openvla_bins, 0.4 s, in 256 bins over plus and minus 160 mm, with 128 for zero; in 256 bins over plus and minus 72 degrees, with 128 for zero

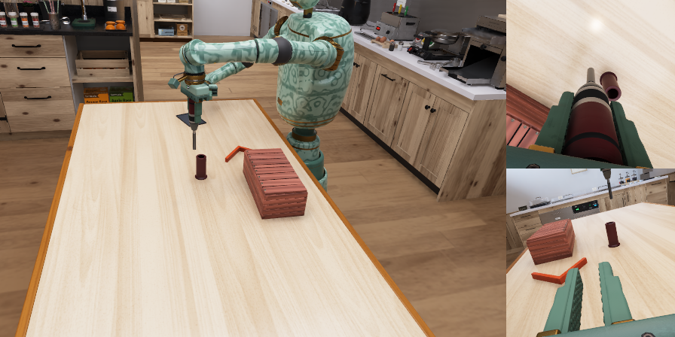R -218 -343 1860, 18 51 -84, -98 3 -19, 18. L -196 -173 1298, -7 86 50, -58 -45 68, 33. Base. Camera 1575, 7 -86 -51

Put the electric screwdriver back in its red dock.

128 128 128 128 128 128 41 127 126 144 128 134 131 0 128 128 128
